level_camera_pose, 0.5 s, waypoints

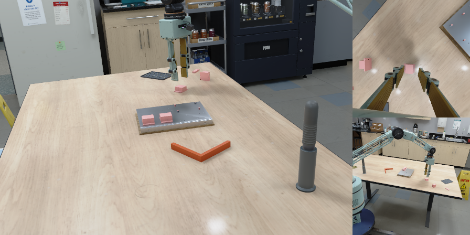R -16 466 1652, 2 100 -3, -67 -1 -75, 53. Base. Camera 550, -2 38 93, 100 6 0
R496617663502600497433499425053 B500500500

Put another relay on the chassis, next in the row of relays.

R496622665500600500439500421053
